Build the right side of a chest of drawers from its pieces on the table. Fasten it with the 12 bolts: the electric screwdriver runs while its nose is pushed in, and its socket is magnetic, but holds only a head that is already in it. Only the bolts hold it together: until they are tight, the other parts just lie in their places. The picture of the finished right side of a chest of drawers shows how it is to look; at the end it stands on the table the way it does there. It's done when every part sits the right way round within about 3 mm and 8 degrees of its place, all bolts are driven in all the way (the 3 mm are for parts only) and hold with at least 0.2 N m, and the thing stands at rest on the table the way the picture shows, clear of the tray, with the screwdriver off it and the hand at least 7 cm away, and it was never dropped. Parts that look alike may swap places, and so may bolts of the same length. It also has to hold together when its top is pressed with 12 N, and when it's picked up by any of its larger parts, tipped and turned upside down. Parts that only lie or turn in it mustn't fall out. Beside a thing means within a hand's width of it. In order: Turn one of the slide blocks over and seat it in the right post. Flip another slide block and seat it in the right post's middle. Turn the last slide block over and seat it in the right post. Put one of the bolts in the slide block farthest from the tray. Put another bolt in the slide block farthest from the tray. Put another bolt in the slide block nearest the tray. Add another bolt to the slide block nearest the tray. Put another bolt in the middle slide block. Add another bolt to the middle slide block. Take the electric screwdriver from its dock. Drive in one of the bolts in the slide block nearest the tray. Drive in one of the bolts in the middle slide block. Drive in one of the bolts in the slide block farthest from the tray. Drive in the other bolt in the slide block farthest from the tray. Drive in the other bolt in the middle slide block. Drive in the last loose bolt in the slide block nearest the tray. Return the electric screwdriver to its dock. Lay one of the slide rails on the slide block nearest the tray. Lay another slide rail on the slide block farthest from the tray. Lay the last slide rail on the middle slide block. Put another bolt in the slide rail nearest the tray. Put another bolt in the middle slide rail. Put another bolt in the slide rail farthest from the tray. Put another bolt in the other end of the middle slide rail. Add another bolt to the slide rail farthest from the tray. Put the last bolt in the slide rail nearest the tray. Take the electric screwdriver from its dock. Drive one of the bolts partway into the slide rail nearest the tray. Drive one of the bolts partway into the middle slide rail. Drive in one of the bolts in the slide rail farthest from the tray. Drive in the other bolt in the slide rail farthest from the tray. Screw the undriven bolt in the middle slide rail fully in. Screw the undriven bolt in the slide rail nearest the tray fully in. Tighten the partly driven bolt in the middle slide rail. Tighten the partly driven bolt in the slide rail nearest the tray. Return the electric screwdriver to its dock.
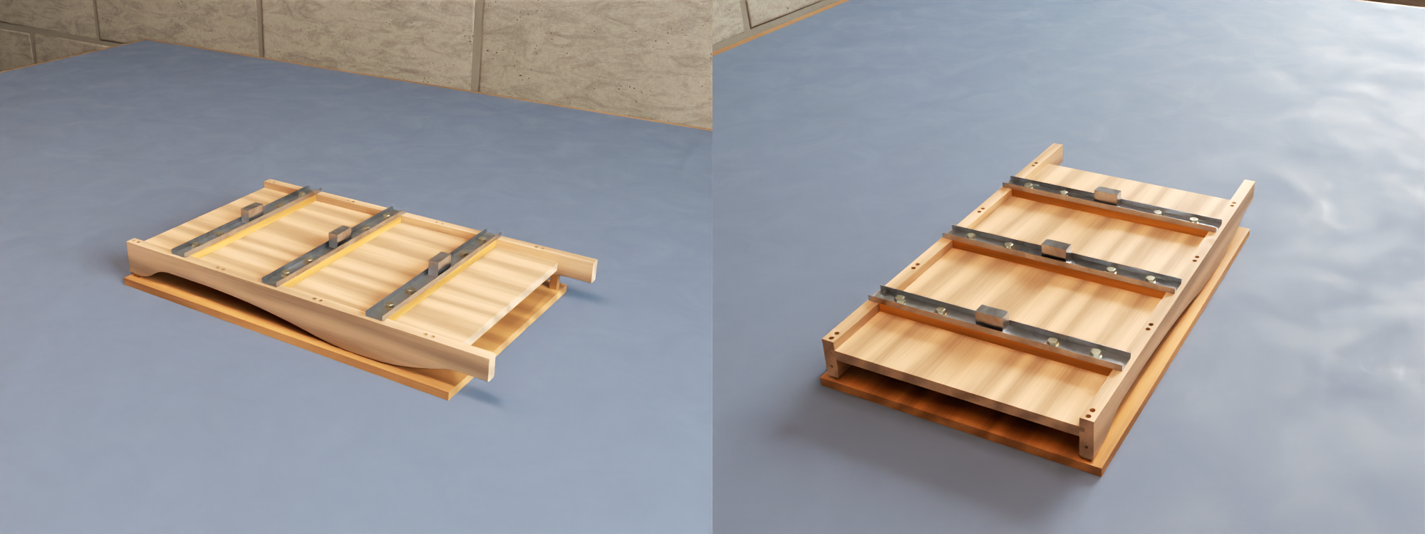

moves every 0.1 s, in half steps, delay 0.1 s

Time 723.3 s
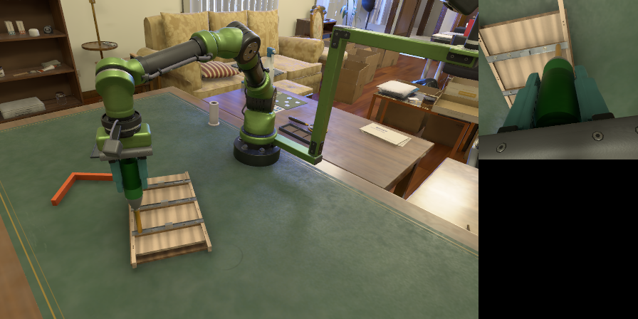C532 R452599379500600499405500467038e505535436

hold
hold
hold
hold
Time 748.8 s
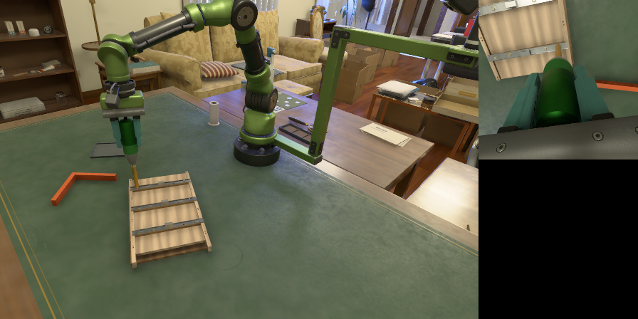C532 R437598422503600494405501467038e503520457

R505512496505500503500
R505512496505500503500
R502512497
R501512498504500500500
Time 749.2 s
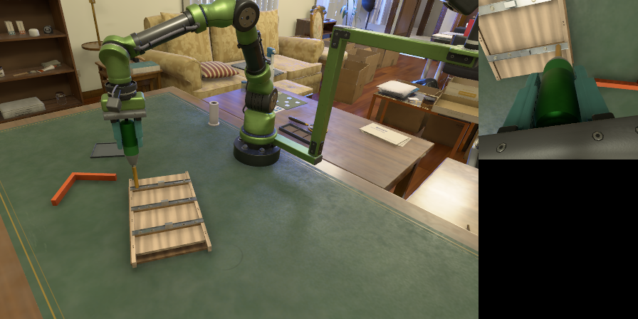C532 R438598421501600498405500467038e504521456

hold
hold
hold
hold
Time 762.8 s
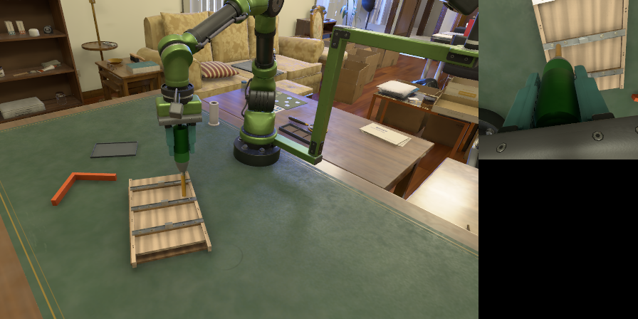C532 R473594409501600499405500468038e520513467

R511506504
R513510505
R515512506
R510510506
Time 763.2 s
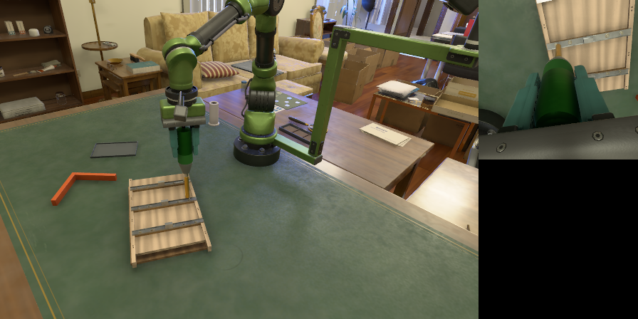C532 R475596410501600499405500468038e520513468

R504508505
R500506500
R500506500
R500510500
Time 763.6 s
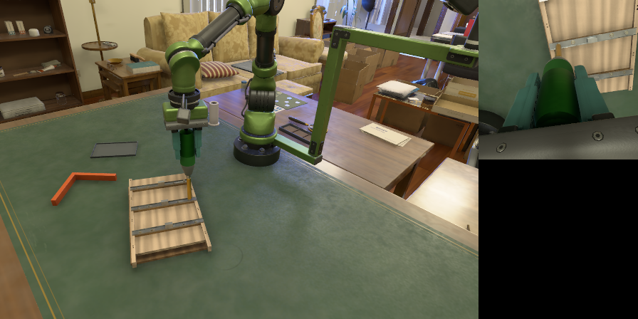C532 R476597411501600499405501468038e520513469

R501512503
R501512503
R501512503
R501512503
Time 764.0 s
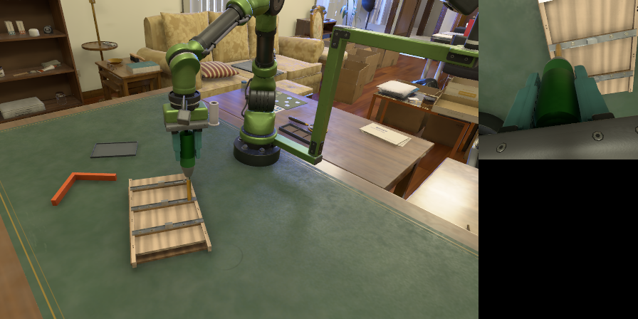C532 R476599411500600498405500468038e520513469

R501510503
R501510503
R501510503
R501512503
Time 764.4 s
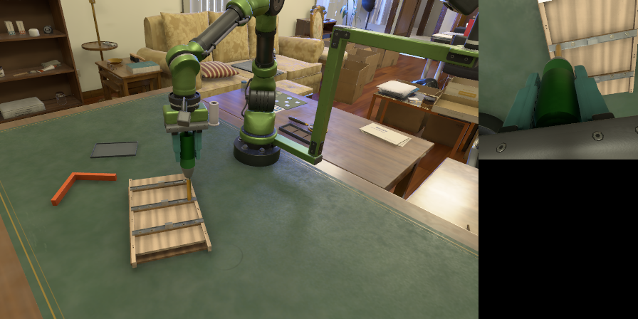C532 R476599411501600498405500468038e520513468

hold
hold
hold
hold
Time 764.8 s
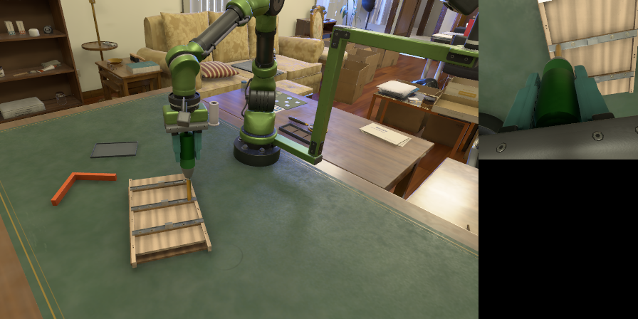C532 R476599411501600498405500468038e520513468

hold
hold
hold
hold
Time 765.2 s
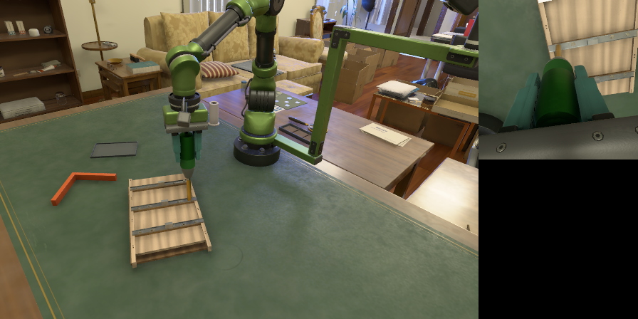C532 R476599411501600498405500468038e520513468

hold
R501510503
hold
hold
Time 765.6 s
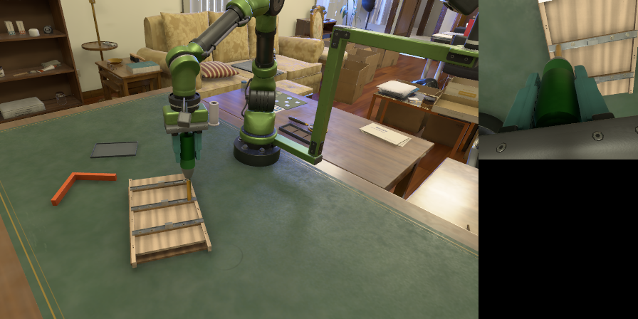C532 R476599411501600499406500466038e520513468

hold
hold
hold
hold
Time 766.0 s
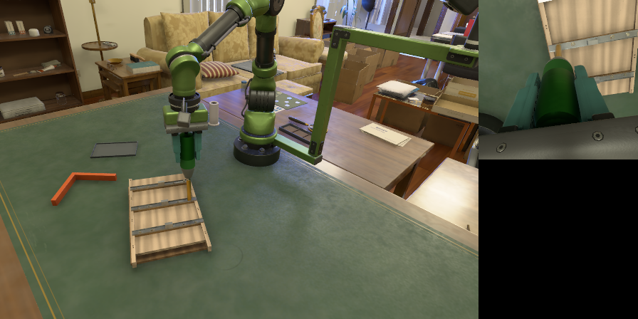C532 R476599411501600498405500467038e520513468

hold
hold
hold
hold
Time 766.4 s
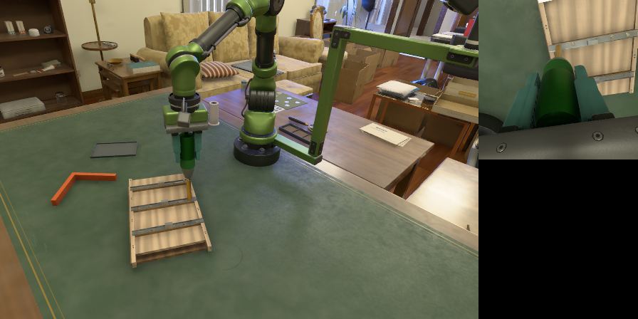C532 R476599411501600498405500468038e520513468

hold
hold
hold
R499508502504500498500
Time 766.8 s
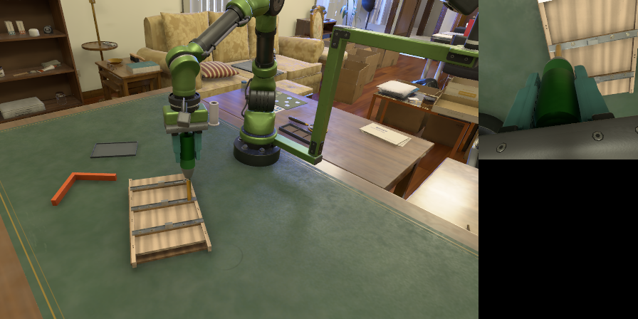C532 R476599411501600498405500468038e520513468

R493504500504500493500
R488504500504500489500
R487506499506500490500
R486508496507500488500
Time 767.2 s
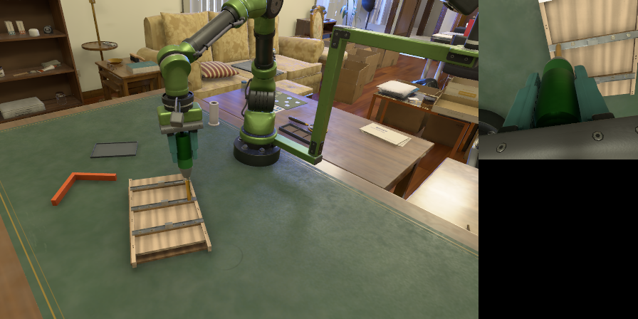C532 R474599410507600500406506467038e519514465

R480508495507500483500
R478508494509500480500
R478508494508500482500
R478510494508500482500
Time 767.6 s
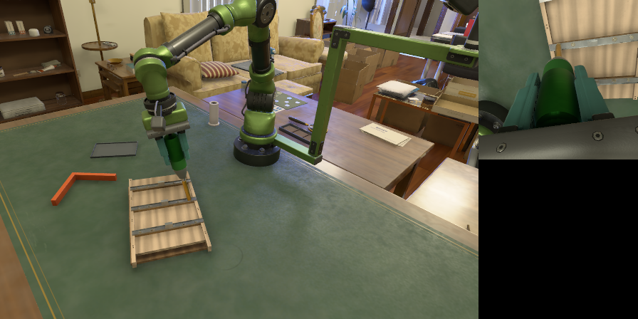C532 R470599408520598505408520468038e514518456

R477510496509500480500
R480510495508500482500
R480510495507500483500
R481512496507500483500
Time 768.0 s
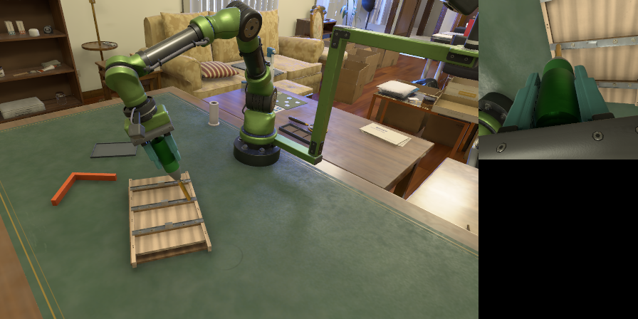C532 R465600407532594509411533469038e505525448

R481510496507500483500
R488506497505500487500
R493500500504500493500
R497490505
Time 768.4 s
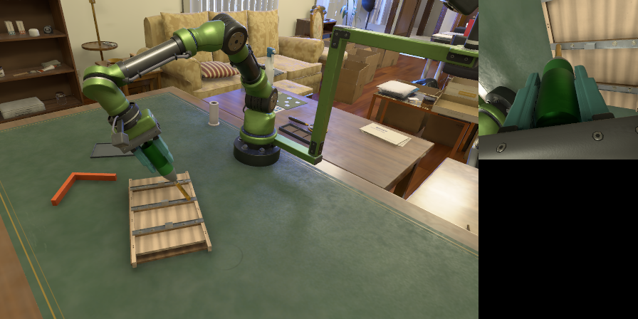C532 R461602406544589513416546471038e497532443

R500478512502500501500
R508472526498500511500
R517470542491500523500
R525472561489500531500
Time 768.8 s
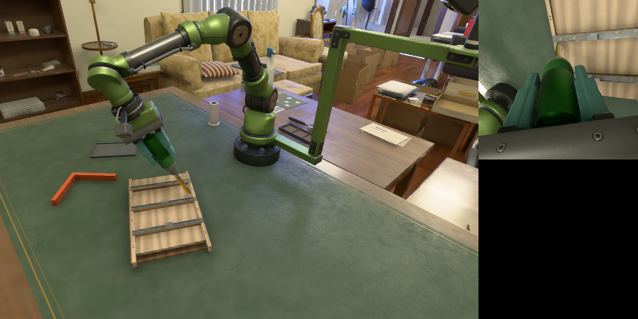C532 R462597410538592512413540470038e499529446

R530478571489500535500
R532484572489500538500
R530490567489500535500
R522496553492500525500
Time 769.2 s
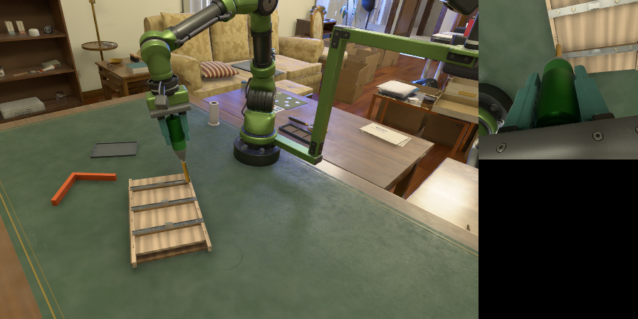C532 R469594425512599503406512468038e516513469

R515498534495500516500
R506498517498500508500
R501496505
hold
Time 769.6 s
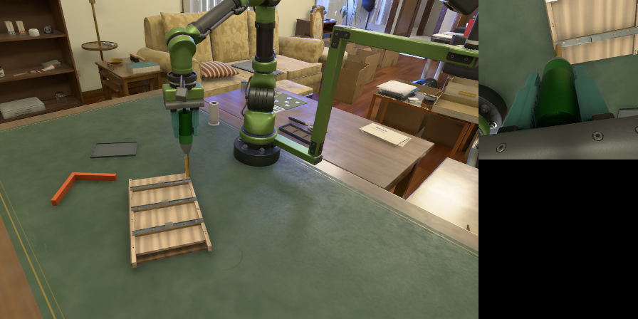C532 R472594432501600499405501468038e520510486

hold
hold
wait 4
R500498500499500502500
hold
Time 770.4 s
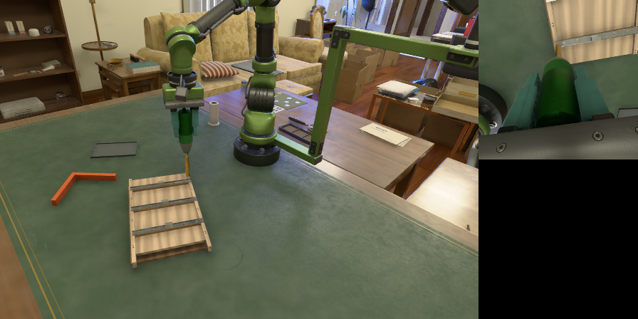C532 R472594432501600499405501468038e520510486

hold
hold
R500498500
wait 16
R496502500
R490506497
R486510496
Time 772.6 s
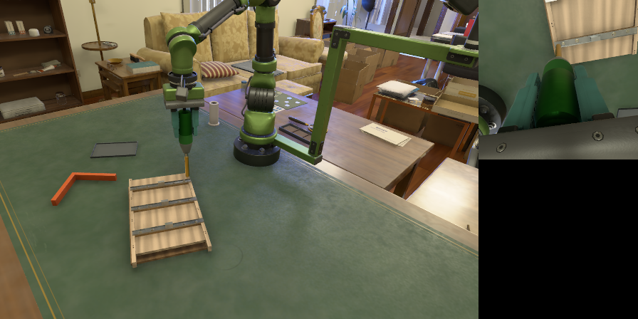C532 R471594431500600499405500468038e520510486

R485512498
R491512499
R497508501
R502506501
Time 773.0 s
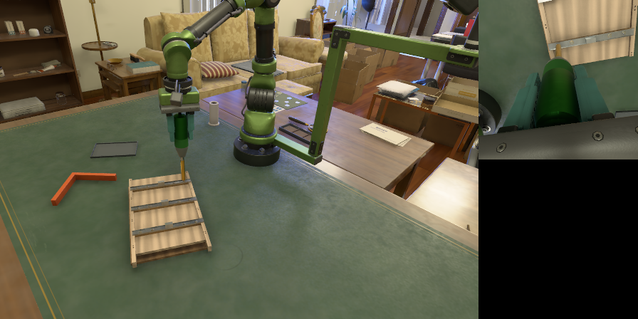C532 R469597431500600499405500468038e520510482

R502508501
R503510502
R503510502
R502510501
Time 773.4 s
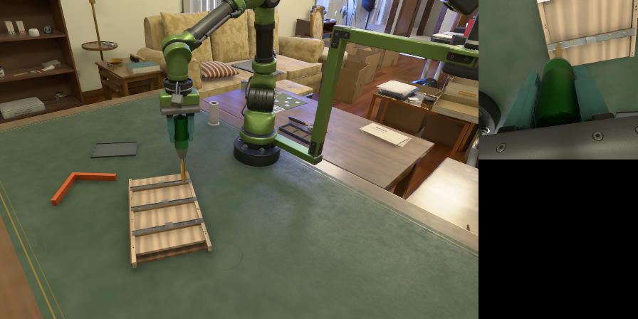C532 R469598431500600499405500468038e520510482

R503512499
R500512500
R501514503
R501510503
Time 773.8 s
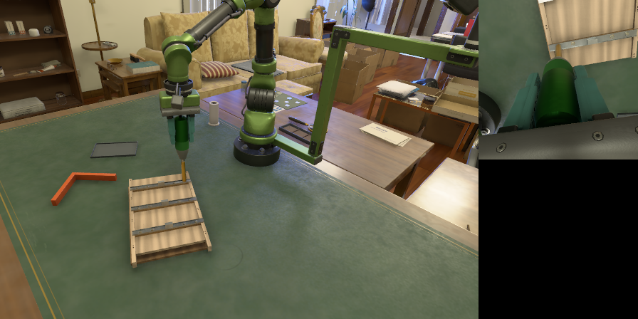C532 R469599431501600499405500468038e519510482

R501512503
hold
R502512501
hold
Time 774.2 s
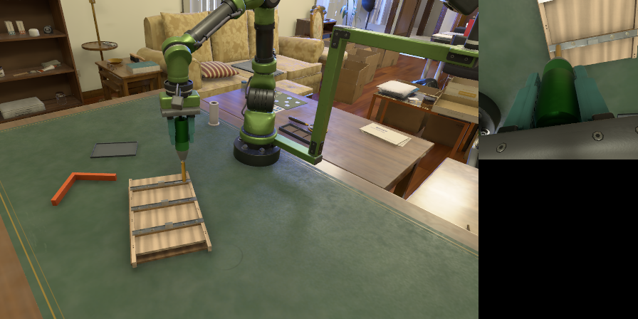C532 R469599431501600498405500468038e519510482

R501514503
hold
hold
hold
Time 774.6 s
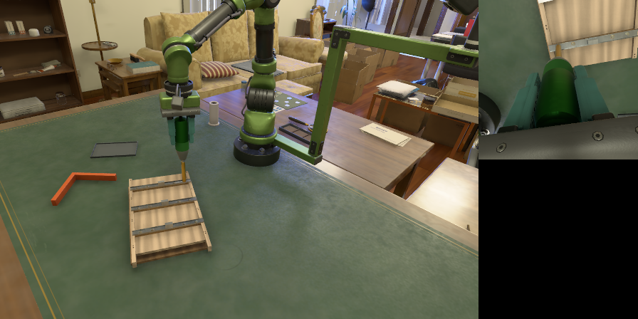C532 R469599431501600498405500468038e519510482

hold
hold
hold
hold
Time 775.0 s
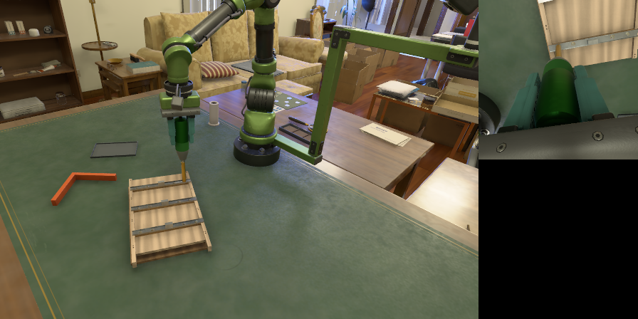C532 R469599431501600498405500468038e519510482

hold
hold
hold
hold
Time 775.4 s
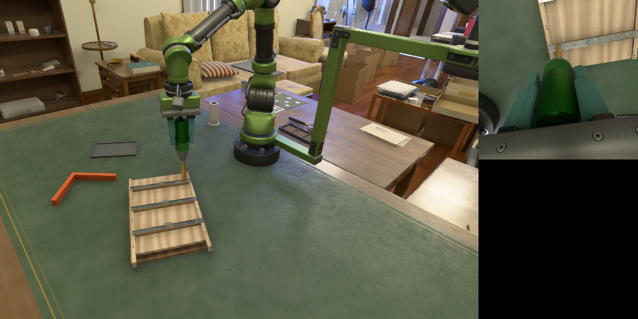C532 R469599431501600498406500467038e519510482

hold
hold
hold
hold
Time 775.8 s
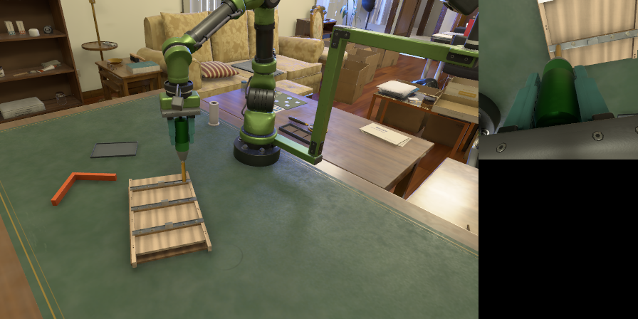C532 R469599431501600498405500468038e519510482

hold
hold
hold
hold
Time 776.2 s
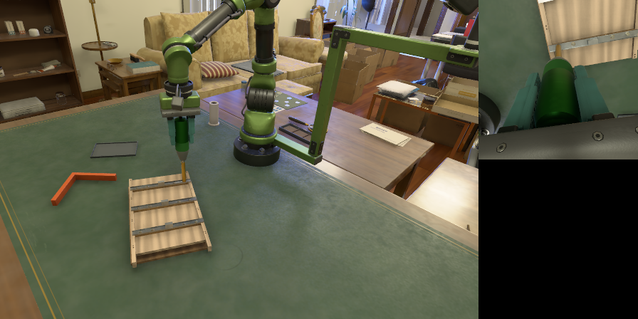C532 R469599431501600498405500468038e519510482

hold
hold
hold
hold
